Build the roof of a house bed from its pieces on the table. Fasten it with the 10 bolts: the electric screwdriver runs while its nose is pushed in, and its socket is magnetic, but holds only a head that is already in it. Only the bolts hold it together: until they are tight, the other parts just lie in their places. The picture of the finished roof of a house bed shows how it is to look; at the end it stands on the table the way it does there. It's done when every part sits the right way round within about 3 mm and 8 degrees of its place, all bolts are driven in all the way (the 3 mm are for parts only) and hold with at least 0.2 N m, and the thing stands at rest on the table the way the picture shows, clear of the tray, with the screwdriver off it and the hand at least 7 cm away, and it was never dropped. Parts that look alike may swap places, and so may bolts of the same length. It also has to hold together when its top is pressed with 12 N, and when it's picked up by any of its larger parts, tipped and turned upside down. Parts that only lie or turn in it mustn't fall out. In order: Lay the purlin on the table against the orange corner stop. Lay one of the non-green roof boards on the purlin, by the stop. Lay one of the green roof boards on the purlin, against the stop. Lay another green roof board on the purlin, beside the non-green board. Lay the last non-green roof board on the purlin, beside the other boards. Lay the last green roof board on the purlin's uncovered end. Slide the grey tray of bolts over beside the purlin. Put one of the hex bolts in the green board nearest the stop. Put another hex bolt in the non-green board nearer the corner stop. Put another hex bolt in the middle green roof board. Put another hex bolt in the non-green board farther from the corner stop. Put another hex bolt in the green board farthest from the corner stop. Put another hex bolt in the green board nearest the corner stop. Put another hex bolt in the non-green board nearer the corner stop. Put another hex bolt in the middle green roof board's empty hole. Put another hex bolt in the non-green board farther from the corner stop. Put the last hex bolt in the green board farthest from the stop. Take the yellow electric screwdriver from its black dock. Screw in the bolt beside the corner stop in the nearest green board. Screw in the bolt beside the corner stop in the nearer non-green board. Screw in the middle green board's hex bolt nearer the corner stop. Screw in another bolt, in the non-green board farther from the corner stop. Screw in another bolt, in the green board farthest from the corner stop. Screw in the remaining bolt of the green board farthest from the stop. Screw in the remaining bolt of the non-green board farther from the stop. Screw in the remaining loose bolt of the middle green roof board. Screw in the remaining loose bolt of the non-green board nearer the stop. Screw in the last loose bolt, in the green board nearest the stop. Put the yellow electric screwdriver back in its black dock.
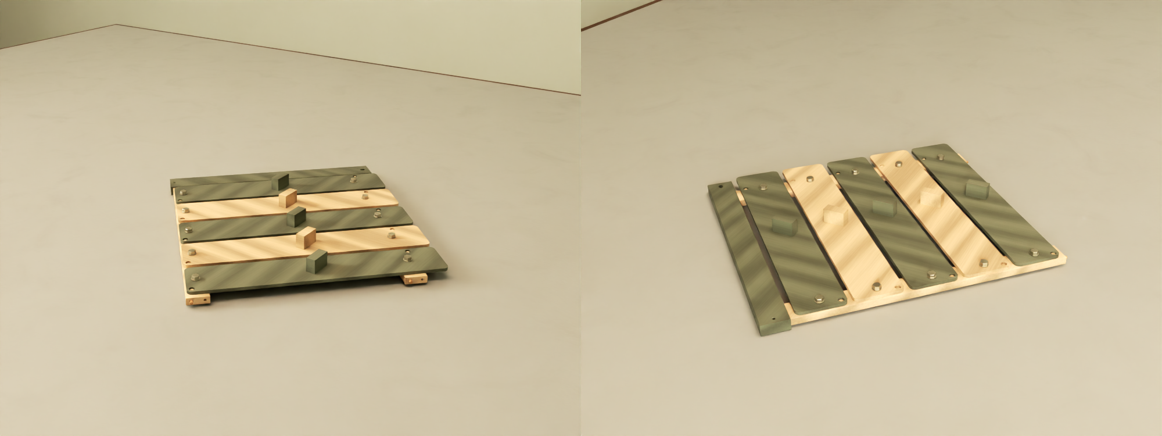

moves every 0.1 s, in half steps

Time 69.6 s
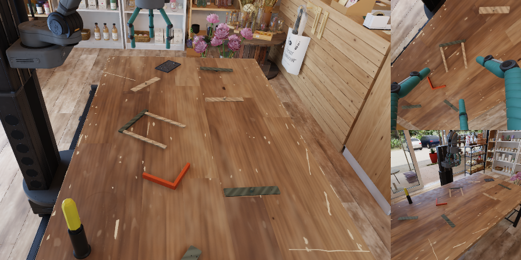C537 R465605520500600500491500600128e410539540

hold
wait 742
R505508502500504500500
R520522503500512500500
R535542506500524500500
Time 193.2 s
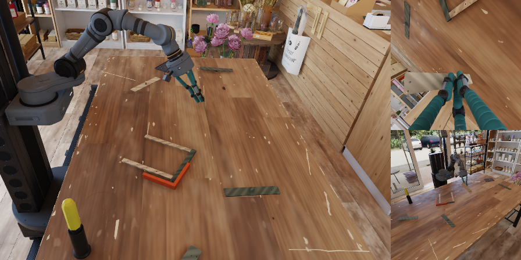C537 R514663520552584484415551491010e418595544

R467502440443458517500
R467506440444460519500
R465512440444460522500
R466514439443460525500e488504511
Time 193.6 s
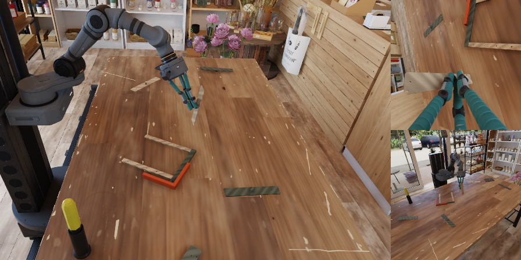C537 R506664507548580465419525447010e415592545

R467514440444460526500
R467512440446462530500
R467510440447464532500
R468512438446466534500
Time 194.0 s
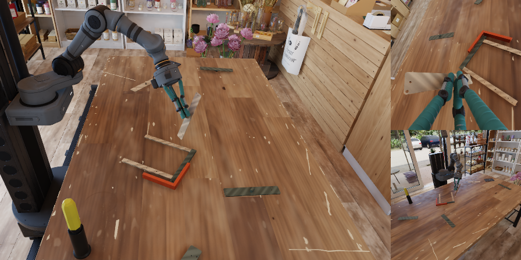C537 R499667494544572447438481424010e413593546

R470512441447466536500
R468512442448468538500
R466510441448470542500
R465510440449472544500
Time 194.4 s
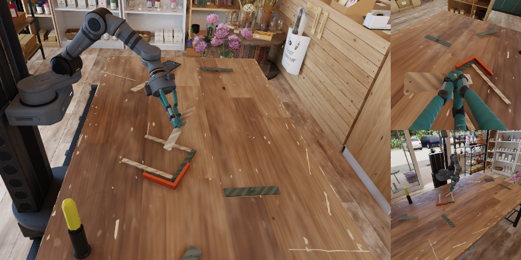C537 R492669481539561431470437428010e413596546

R466512439452474545500e505528493
R466512439452476545500
R468518447457480542500
R475532459466484534500
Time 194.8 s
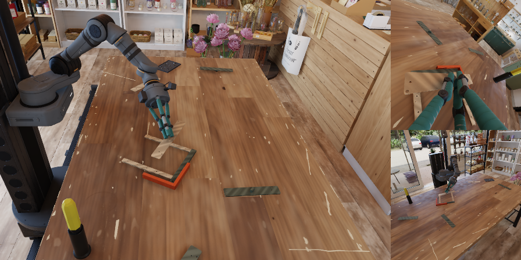C537 R485672468535547419506413452010e414601544

R482542471475490525500
R491544487485496515500
R495546496492498507500
R498548501
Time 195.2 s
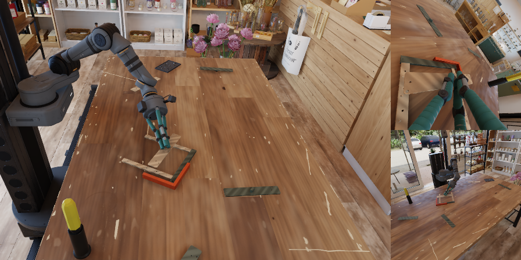C537 R482683465534542416516409461010e418609541

R498544501
R499538498
R501530497
R502520499
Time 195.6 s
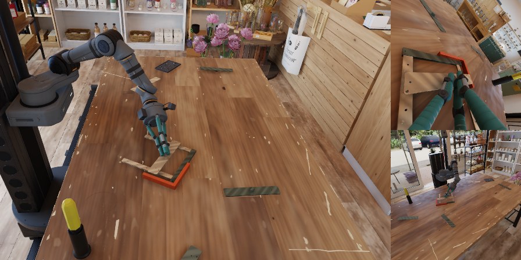C537 R483690465534542416516409461010e421614540

R501512502
R500508500
R498506501
R500504500
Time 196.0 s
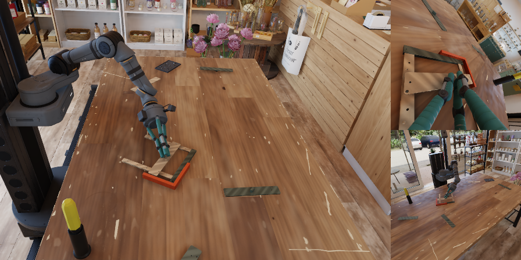C537 R483692465534542416516409461010e422616540

hold
hold
hold
R498500501
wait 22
R502502499
R504504498
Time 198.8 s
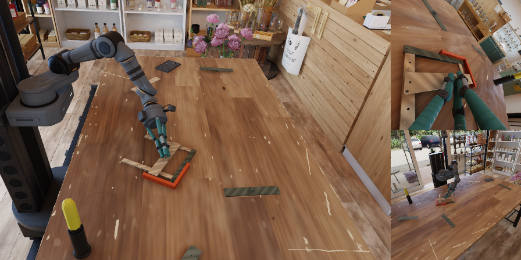C537 R483692465534542416516409461010e422616540

R504504498
R502502499
R500502500
R501502502
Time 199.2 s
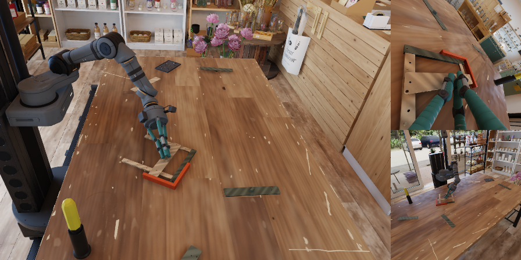C537 R483693465534542416516409461010e423617540

hold
R501502502
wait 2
R503504501
R502504499
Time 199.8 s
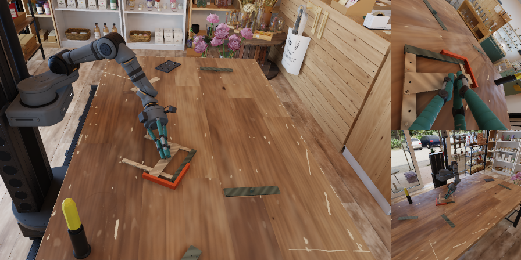C537 R483693465533542416516409461010e423617540

R500500500
hold
hold
hold
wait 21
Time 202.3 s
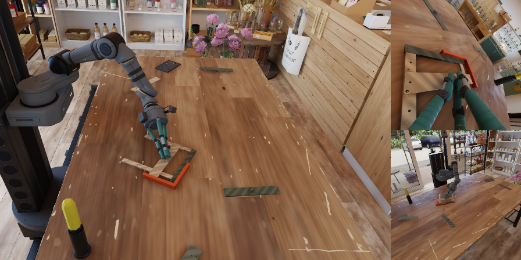C537 R483693465534542416516409461010e423617540

R502500499500500500508
R502498499
R500496500
hold
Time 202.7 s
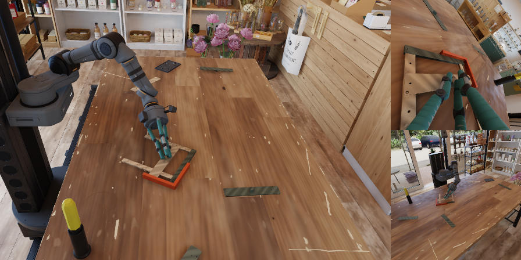C537 R483693465534542416516409461018e423617540

hold
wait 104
R502490499
R502476499500500500507
R500464500
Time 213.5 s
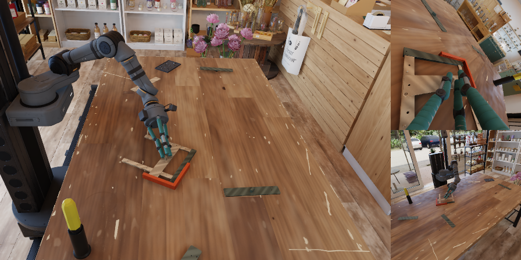C537 R484690465534542416516409461018e422615540

R500458500
R500462500
R501472502
R500486500
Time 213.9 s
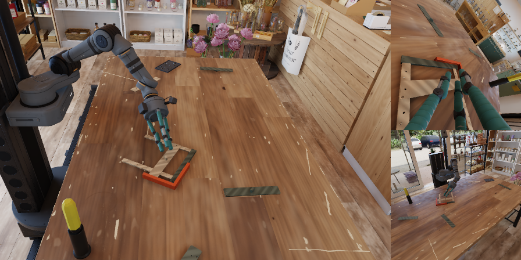C537 R484682465534542416516409461025e420609541

R500496500
hold
hold
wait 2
B500496500
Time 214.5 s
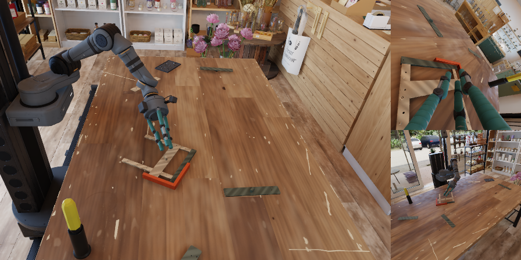C537 R484682465534542416516409461025e419609541

B500489500
B500480500
B500472500
B500464500
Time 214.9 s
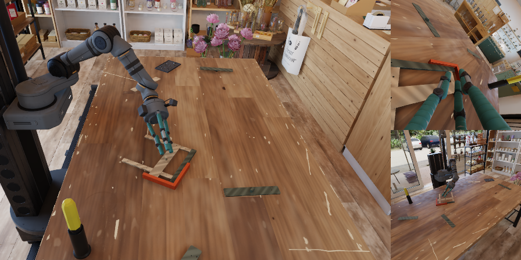C537 R484682458534542416516409461025e420609533

B500457500
B500451501
B500446501
B500441500
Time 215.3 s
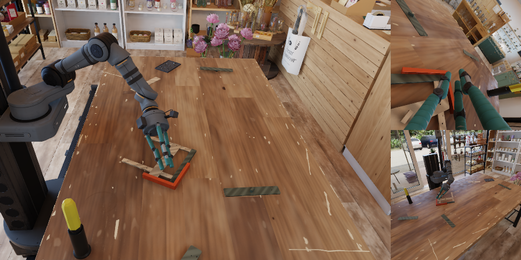C537 R486682437534542416516409461025e422609512

B500436500
B500433501
B500432501
B500431500
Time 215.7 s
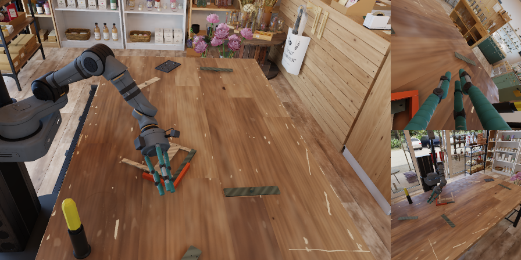C537 R489682407534542416516409461025e424609483

B499432500
B499433501
B500435501
B500438500
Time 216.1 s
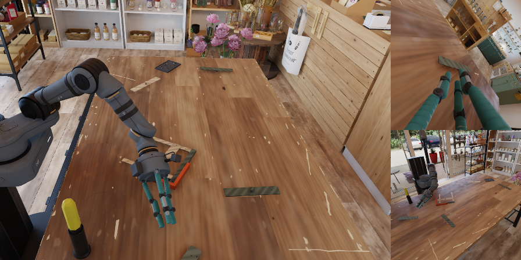C537 R491682378534542416516409461025e427609453

B500443500
R500500500 B500448500
B500454500
B500461501
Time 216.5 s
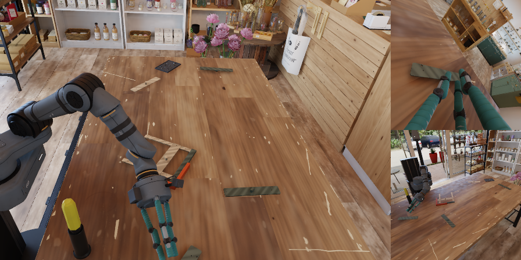C537 R494682354534542416516409461025e429609430

B499468501
B499476500
B500484500
hold
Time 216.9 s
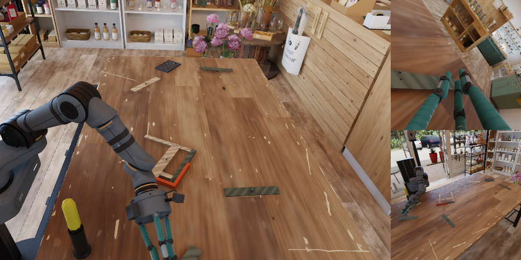C537 R495682343534542416516409461025e430609419

hold
hold
hold
hold
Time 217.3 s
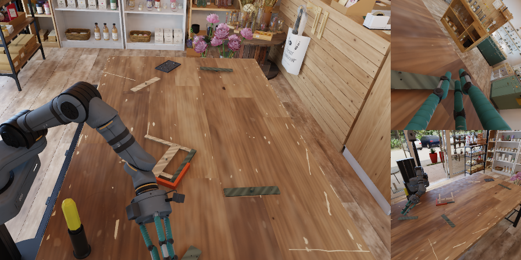C537 R495682343534542416516409461025e430609419

hold
hold
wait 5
R501500502
R508494510508502493500
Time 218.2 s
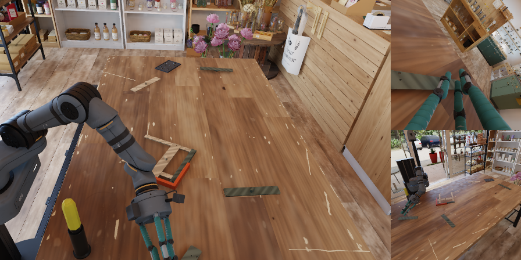C537 R495682344534543416516409460025e430609419

R516490521516504487500
R527492537528508476500
R540498551541514466500
R550500562552518462500
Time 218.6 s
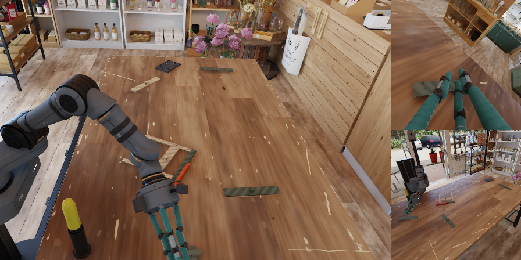C537 R502680353538555425493421439025e429605421

R554502566556520460500
R554504566557522462500
R555506568556524465500
R553506567558526468500
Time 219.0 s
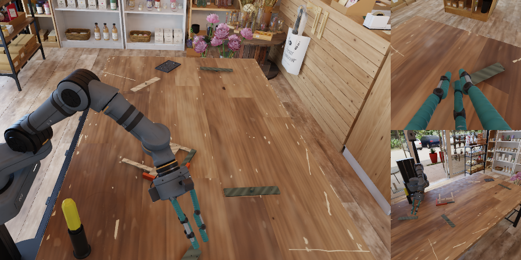C537 R514681368544571445462459417025e431601420

R552504570561526469500
R553500567560528472500
R552498565560530476500
R552502565562530480500
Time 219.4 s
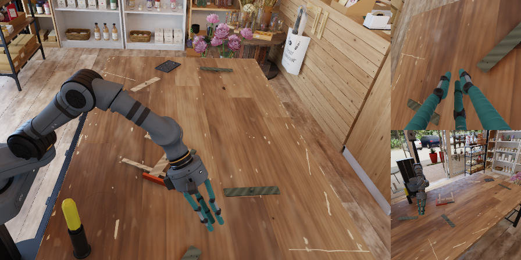C537 R526681383549581469439507421025e435599417

R549504564563532481500e522510474
R548504567565532485500
R548502572564532488500
R550500571563532490500
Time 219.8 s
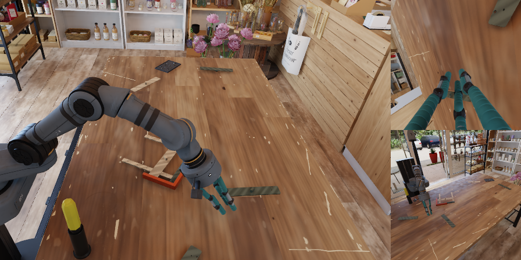C537 R537681398554584495424545453025e441602412

R550500571565532494500
R550498571565532498500
R552496570566532500500
R553498571565532503500
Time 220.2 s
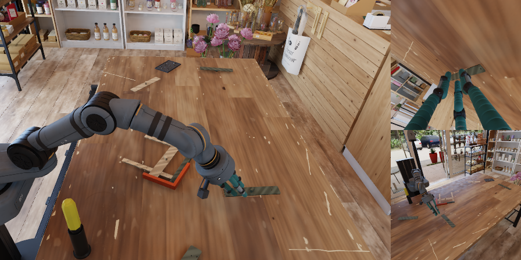C537 R548680414556580521418558500025e448609407

R552502570565530506500
R551510563562526509500
R548516554558524509500
R541528541543518508500
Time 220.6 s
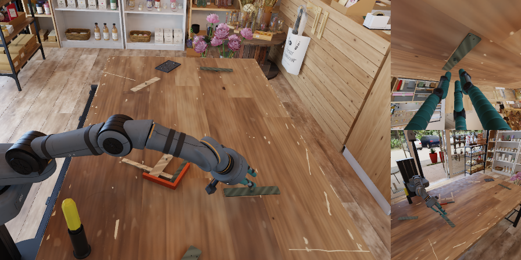C537 R559682427557570542419543539025e457623403

R532538528528510505500
R521540514514504501500
R513536502506502499500
R504522500
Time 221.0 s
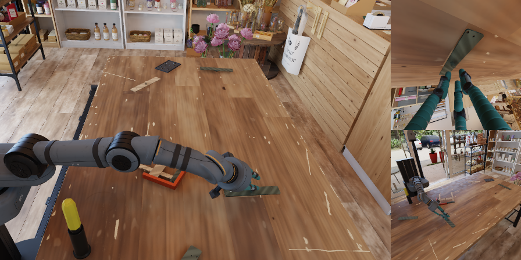C537 R563690430558567547419538546025e462635401

R502510499
hold
hold
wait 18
R502502499
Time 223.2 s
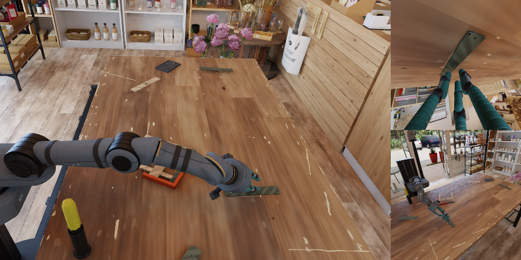C537 R563691430558567547419538546025e462636401

R502506499
R502510499
R502512499
R501512497
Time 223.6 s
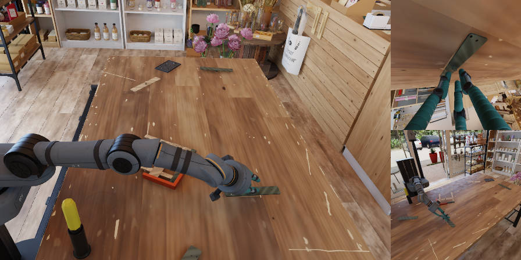C537 R563693429558567547419538545025e462637401

R499510498
R500508500
R499506503
R500506500
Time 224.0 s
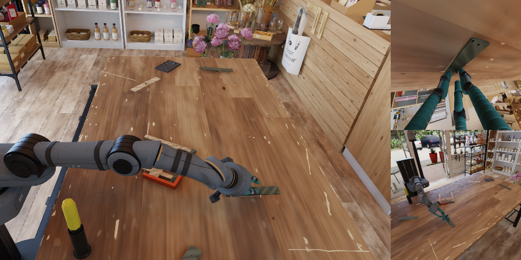C537 R563695429558567547419538546025e462638401

R500504500
R500504500
R500504500
R500506500
